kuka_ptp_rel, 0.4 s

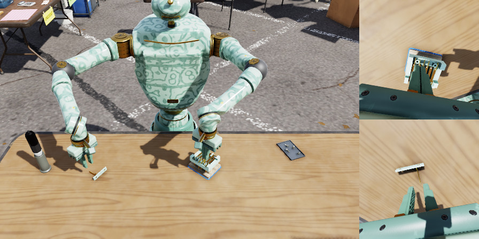R joints 98 50 -104 78 -114 87 -54, 568 -357 825, 0 0 -100, 83 -55 0, 20. L joints 108 23 -112 78 126 -87 -144, 576 137 871, -1 0 -100, -66 -75 1, 0. Torso joints 258. Base. Camera 1357 21 1695, -78 1 -63, 1 100 0

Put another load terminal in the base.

L: PTP_REL {A1 -0.56, A2 0.06, A3 -0.04, A4 0.22, A5 -0.73, A6 0.53, A7 0.09}
L: GRIP(0.2)
